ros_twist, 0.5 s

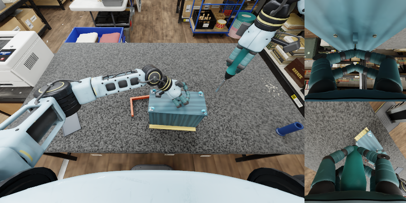R 454 -290 1160, 1 1 -100, -70 71 0, 6, tips 22 -10 128, 19 12 129, -19 5 127, -19 -8 128. L 438 -164 976, -5 -76 -65, 100 -7 0, 0, tips 19 6 109, 19 -6 109, -19 -6 109, -19 6 109. Base. Head 0 58. Camera 124 -1 1456, 53 0 -85, 0 -100 0

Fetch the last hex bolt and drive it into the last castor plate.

right_twist: {linear: {x: 0.000, y: -0.001, z: 0.000}, angular: {x: 0.00, y: 0.00, z: 0.00}}
right_gripper: {position: 0.000}
right_thumb: {thumb_x: 0.000, thumb_y: 0.000, thumb_z: 0.000}
right_index: {index_x: 0.000, index_y: 0.000, index_z: 0.000}
right_middle: {middle_x: 0.000, middle_y: 0.000, middle_z: 0.000}
right_ring: {ring_x: 0.000, ring_y: 0.000, ring_z: 0.000}
left_twist: {linear: {x: 0.001, y: 0.015, z: 0.000}, angular: {x: 0.20, y: -0.02, z: 0.00}}
left_gripper: {position: 0.000}
left_thumb: {thumb_x: 0.000, thumb_y: 0.000, thumb_z: 0.000}
left_index: {index_x: 0.000, index_y: 0.000, index_z: 0.000}
left_middle: {middle_x: 0.000, middle_y: 0.000, middle_z: 0.000}
left_ring: {ring_x: 0.000, ring_y: 0.000, ring_z: 0.000}
cmd_vel: {linear: {x: 0.000, y: 0.000}, angular: {z: 0.000}}
head: {pan: 0.00, tilt: 0.00}
